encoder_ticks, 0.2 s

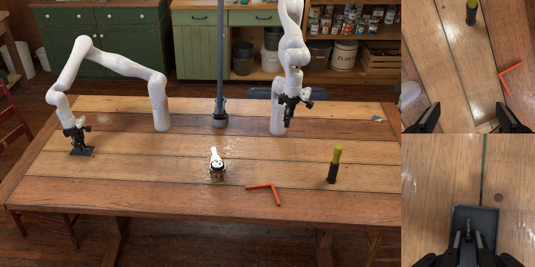R joints -91 62 -55 90 45 64 119, 301 -721 791, -2 20 -98, 100 7 0, 20. L joints 33 1 36 109 -1 70 -69, 369 341 1051, 0 0 -100, 96 -29 0, 81. Camera 1814 136 2060, -79 -11 -60, -11 99 -4
1013,2753,1421,3076,2565,2782,3398,20,2425,2060,2462,3290,2041,2844,1258,81

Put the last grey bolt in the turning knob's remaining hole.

1012,2752,1421,3076,2565,2782,3398,7,2425,2060,2462,3290,2041,2844,1258,81
